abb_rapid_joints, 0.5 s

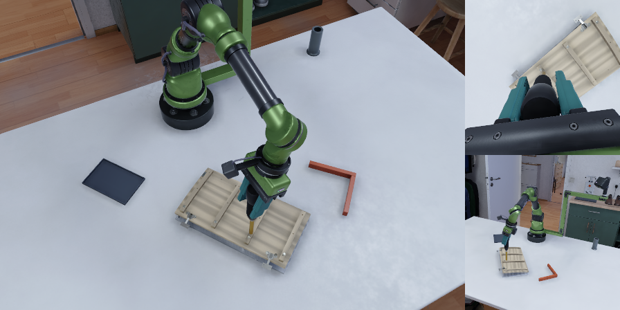R joints -1 31 3 75 -46 90 -114, 487 -37 200, 0 -29 -96, -100 -9 3, 39. Camera 854 -260 967, -53 26 -81, 45 90 0
MoveAbsJ [-0.8,30.8,3.3,75.3,-45.6,90.4,-113.7], vmax, fine, tool0;
g_MoveTo 38.7;

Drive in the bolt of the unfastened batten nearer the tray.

MoveAbsJ [-0.8,31.0,3.3,75.5,-45.5,89.9,-113.3], vmax, fine, tool0;
g_MoveTo 0.1;
